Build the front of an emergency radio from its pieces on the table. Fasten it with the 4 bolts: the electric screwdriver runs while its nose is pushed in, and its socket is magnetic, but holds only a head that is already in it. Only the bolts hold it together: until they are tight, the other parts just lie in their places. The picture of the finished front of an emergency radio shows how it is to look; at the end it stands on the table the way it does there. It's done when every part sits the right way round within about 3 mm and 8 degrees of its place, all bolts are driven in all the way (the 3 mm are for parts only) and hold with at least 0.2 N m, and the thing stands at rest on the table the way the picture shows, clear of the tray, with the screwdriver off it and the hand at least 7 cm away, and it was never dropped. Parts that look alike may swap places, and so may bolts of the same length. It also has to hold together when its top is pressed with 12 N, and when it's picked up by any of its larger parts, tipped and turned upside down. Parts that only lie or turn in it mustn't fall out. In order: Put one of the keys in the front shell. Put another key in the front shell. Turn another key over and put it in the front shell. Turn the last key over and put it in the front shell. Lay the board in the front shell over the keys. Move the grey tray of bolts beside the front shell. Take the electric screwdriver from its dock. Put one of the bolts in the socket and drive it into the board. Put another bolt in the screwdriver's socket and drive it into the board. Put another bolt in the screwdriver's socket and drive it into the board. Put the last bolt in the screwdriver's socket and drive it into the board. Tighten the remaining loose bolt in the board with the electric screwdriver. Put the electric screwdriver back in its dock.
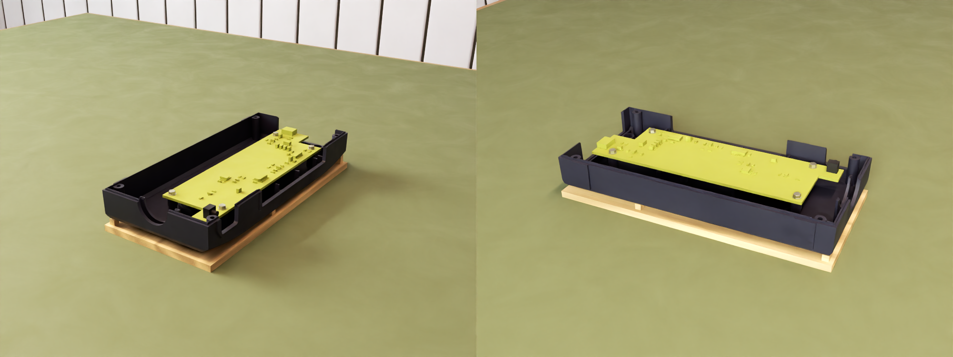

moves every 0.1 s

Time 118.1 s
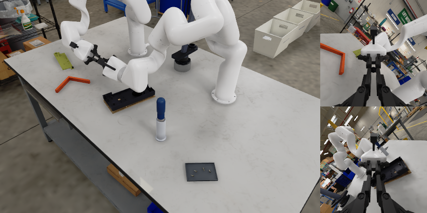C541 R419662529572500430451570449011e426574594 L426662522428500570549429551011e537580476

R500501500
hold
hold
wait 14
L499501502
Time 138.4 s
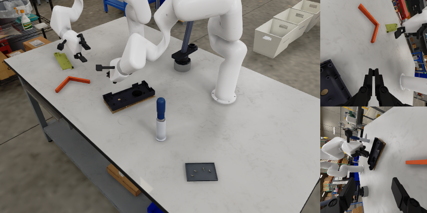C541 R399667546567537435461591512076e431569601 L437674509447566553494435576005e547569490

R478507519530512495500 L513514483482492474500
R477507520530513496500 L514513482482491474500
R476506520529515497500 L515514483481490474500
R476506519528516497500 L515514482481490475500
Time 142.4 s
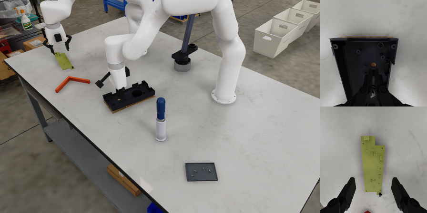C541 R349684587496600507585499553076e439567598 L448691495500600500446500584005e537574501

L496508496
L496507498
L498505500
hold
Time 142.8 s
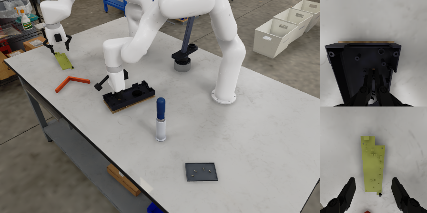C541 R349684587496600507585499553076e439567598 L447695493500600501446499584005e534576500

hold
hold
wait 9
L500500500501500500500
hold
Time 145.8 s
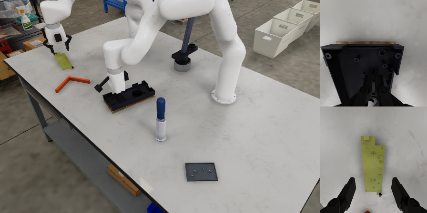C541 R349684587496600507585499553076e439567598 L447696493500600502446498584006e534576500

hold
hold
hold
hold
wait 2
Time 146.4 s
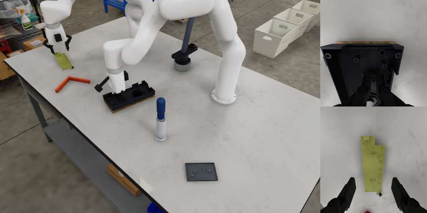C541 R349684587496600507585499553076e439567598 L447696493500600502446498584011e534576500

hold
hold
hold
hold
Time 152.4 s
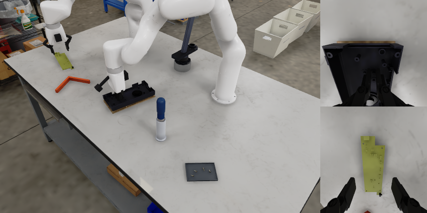C541 R349684587496600507585499553076e439567598 L447694493500600502446498584011e534576500

L502480498500500500540
L505476494500501500540
L511474483500503500540
L518477471500504500540
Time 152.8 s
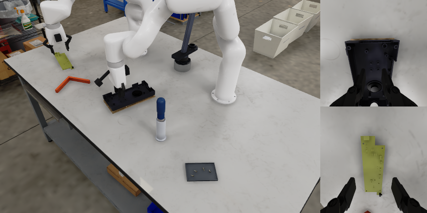C541 R349684587496600507585499553076e439567598 L450685489500600502448498586040e540572499

L519482459500504500540
L515488454500505500540
L513495449500506499536
R500500500 L510498447500505500500
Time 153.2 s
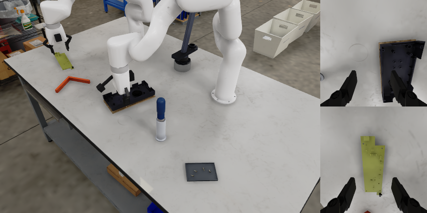C541 R349684587496600507585499553076e439567598 L456680469500600502455498589076e546569495

L508500447500505500500
L508501447500505500500
L509500448500505500500
L510499448500505500500
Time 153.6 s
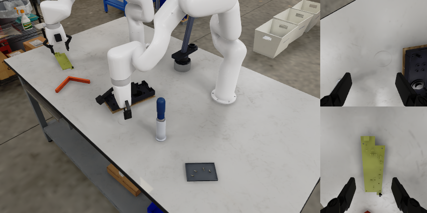C541 R349684587496600507585499553076e439567598 L460680448500600502462498592089e545570489

L513500448499506500500
L516500448499506500500
L521501451500506500500
L527502454500505500500
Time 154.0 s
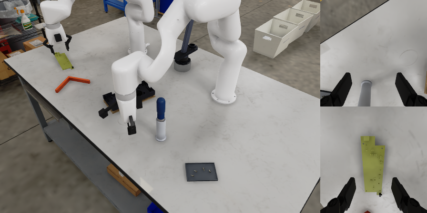C541 R349684587496600507585499553076e439567598 L469681427500600501470499595089e545572483

L532500458500506500500
L536499463500506500500
L541500465499505500500
L544500468499505501500
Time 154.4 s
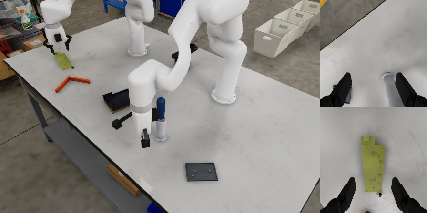C541 R349684587496600507585499553076e439567598 L484681411500600500478500597089e549571479

L546501474500506500500
L548500477500505500500
L549501479500505500500
L549501479500505500500
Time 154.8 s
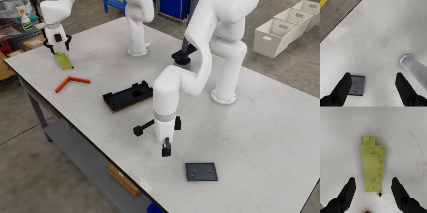C541 R349684587496600507585499553076e439567598 L504681402500600500486499599089e556569478

L550502479500505500500
L548501480500505500500
L549501480500505500500
L548501479499505500500
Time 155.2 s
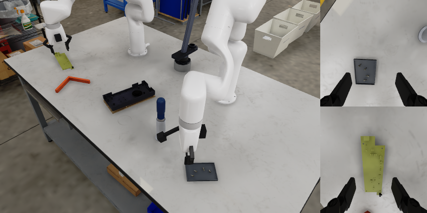C541 R349684587496600507585499553076e439567598 L525681394500600500493500600089e562567477

L543503481499504500500e505500496
L532507487500504500500
L518511492
L510514496
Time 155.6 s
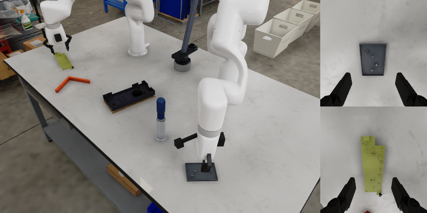C541 R349684587496600507585499553076e439567598 L537685389499600500498500600089e563568475

L501511500
hold
hold
hold
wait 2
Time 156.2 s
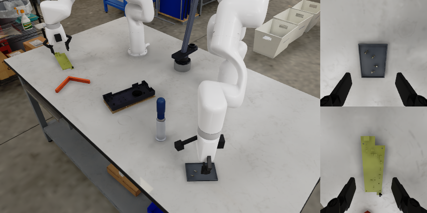C541 R349684587496600507585499553076e439567598 L537687389500600500498500600089e563569474

hold
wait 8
R500503500500500500503
R500508500500500500503
R500515500500500501503
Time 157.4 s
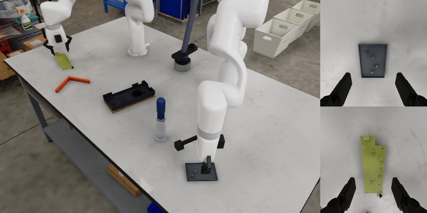C541 R349686587496600507585500553078e438567597 L537687389500600500498500600089e563569474

R500521500501500501503
R500523500501500501495
R499520500
R499516501
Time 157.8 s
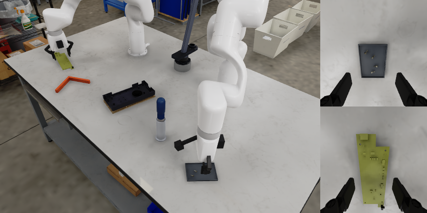C541 R349695587495600508585500553076e435570592 L537687389500600500498500600089e563569474

R500514500500500500505
R500510500
R500505500
hold
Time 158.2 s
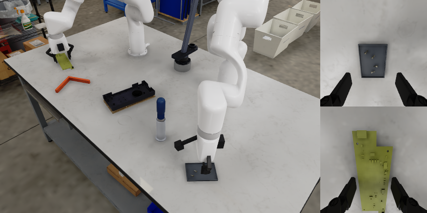C541 R349698587495600508585500553074e432572590 L537687389500600500498500600089e563569474

hold
R500500500500500500476
hold
hold
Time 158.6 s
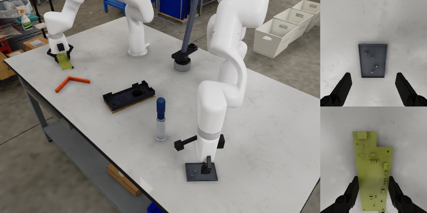C541 R349698587495600508585500553062e432572590 L537687389500600500498500600089e563569474

hold
hold
hold
hold
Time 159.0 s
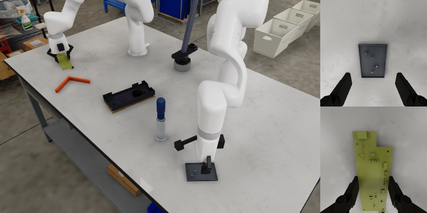C541 R349698587495600508585500553061e432572590 L537687389500600500498500600089e563569474

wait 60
R500494500
R500487500
R502478497499498500500
R507473493500495499500
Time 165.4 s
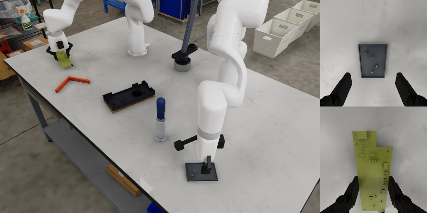C541 R349694587495600507584500554061e435570593 L537687389500600500498500600089e563569474

R512466486500491499500
R519462480500487498500
R523465471500484498500
R524474462501483498500
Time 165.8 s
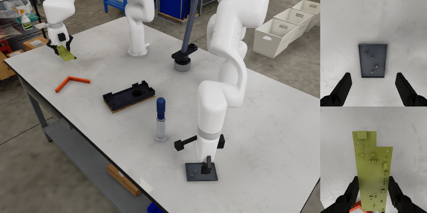C541 R356679579495600506574500567061e445564604 L537687389500600500498500600089e563569474

R525487455501483497500
R524492450500483498500
R523497450500484498500
R522499450500485499500
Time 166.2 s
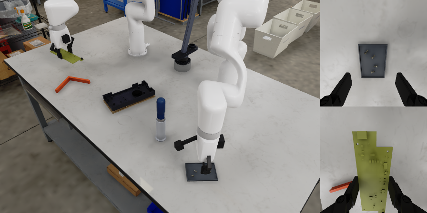C541 R366675560496600506556497583061e448563605 L537687389500600500498500600089e563569474

R522500452499485498500
R523500453499485498500
R525500454499484499500
R530501455500484499500
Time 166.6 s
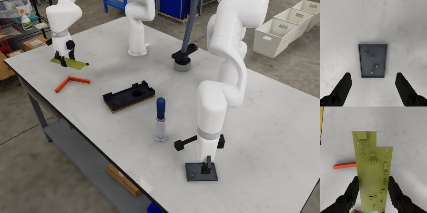C541 R376675540497600505536497593061e449564599 L537687389500600500498500600089e563569474

R533501458499484499500
R537500461499483499500
R540500466499483499500
R543499468499484499500
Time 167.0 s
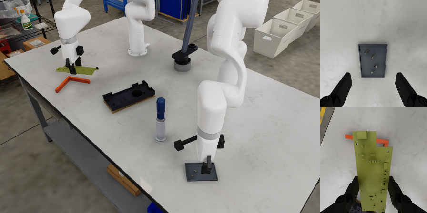C541 R392675524498600503512497599061e451565596 L537687389500600500498500600089e563569474

R546500473500484499500
R548500477500484499500
R550500480499484499500
R551500481499484499500
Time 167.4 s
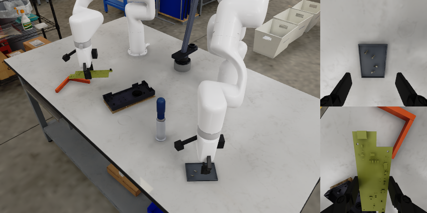C541 R411675514498600502489498599061e454564597 L537687389500600500498500600089e563569474

R552500481499484499500
R551501483500485499500
R551501482499485499500
R551502481499484499500
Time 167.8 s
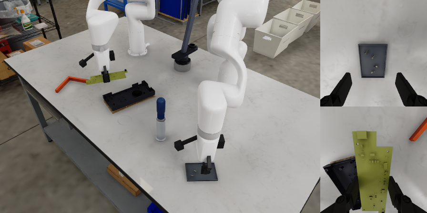C541 R434675507499600501467499594061e458564596 L537687389500600500498500600089e563569474

R545507479500485499500
R540512476500486499500
R531517479499488499500
R521520484499492500500
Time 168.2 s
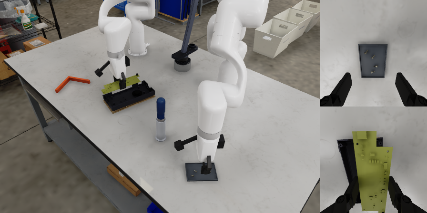C541 R451680498500600501448499586061e460566589 L537687389500600500498500600089e563569474

R509519492499496500500e506507485
R503518497
R499511499
hold
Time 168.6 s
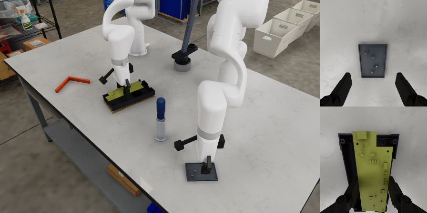C541 R453687496500600501445500584061e462569584 L537687389500600500498500600089e563569474

hold
hold
hold
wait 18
R501502501
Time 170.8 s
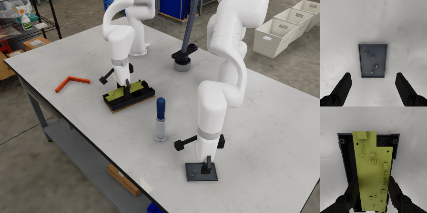C541 R453687496500600500445500584061e462569584 L537687389500600500498500600089e563569474

R504505503500501501500
R506508505500501502500
R505510504
R502511502
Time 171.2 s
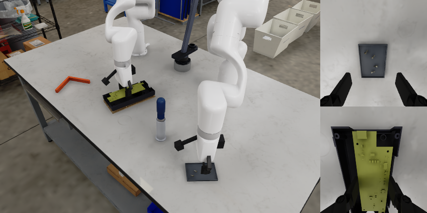C541 R455691497498600500446499584061e463569584 L537687389500600500498500600089e563569474

R501511501
R501508500
hold
hold
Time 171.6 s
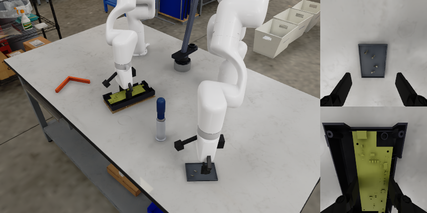C541 R455693497499600500446499584061e463570582 L537687389500600500498500600089e563569474

R500500500
hold
hold
hold
hold
hold
hold
hold
hold
R500501500
R500503500
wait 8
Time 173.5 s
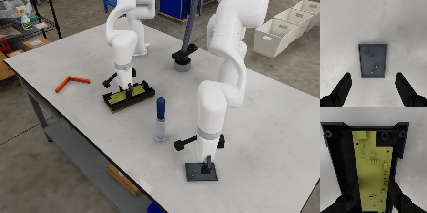C541 R455694497499600500446500584061e463570581 L537687389500600500498500600089e563569474

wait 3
R500501500500500500515
R500501500500500500508
hold
hold
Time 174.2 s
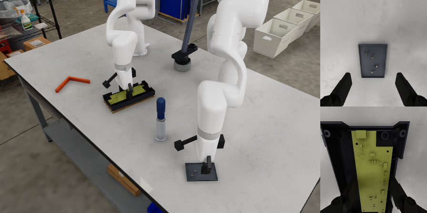C541 R455694498499600500446500584069e463570581 L537687389500600500498500600089e563569474

hold
hold
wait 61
R500496500
R500489501
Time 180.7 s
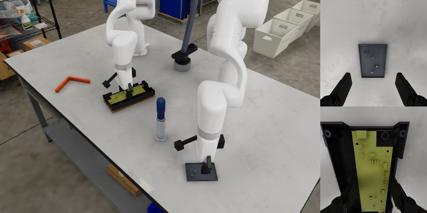C541 R455694498499600500446499584069e463570581 L537687389500600500498500600089e563569474

R497482501
R493478504
R483477509
R472478515
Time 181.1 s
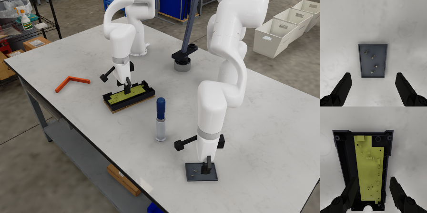C541 R452685499499600499446500584069e462567588 L537687389500600500498500600089e563569474

R462483520
R458487523501500500500
R455491524
R455494524
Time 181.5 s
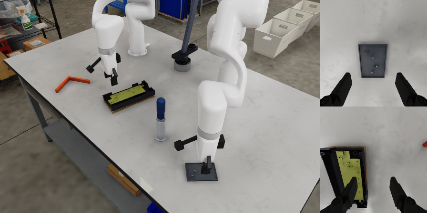C541 R437680507499600500446499584069e458564596 L537687389500600500498500600089e563569474

R455495524
R454495524
R453494524
R456496524
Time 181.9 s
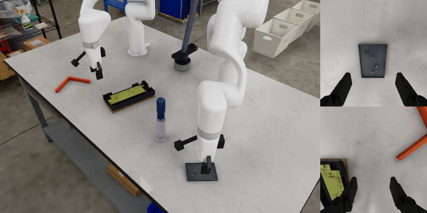C541 R415677518499600500446499584069e455563601 L537687389500600500498500600089e563569474

R456496524
R454496525
R455495524
R455495524
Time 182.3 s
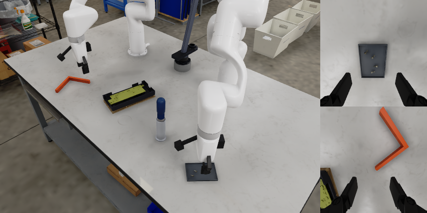C541 R397675528499600500446499584069e452563602 L537687389500600500498500600089e563569474

R454495524500500500500
R455495525
R456496525
R454495524
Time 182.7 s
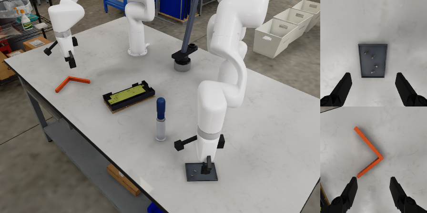C541 R378673538499600500446499584069e449564601 L537687389500600500498500600089e563569474

R457496523
R462497521
R470497516
R479498511500500499500
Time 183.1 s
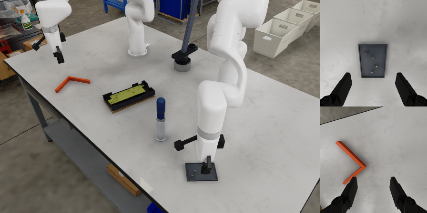C541 R361672546499600500446500584069e444566597 L537687389500600500498500600089e563569474

R488499506
R495500503
hold
hold
